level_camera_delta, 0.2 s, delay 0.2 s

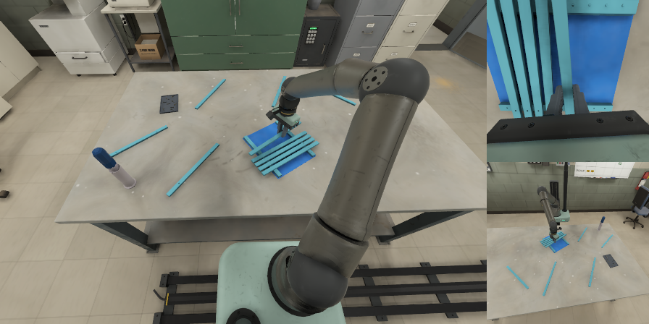R 172 621 596, 0 100 0, -63 0 78, 16. Base. Camera 672, 0 82 57, 100 0 0

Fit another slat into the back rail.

R499519500502499498484
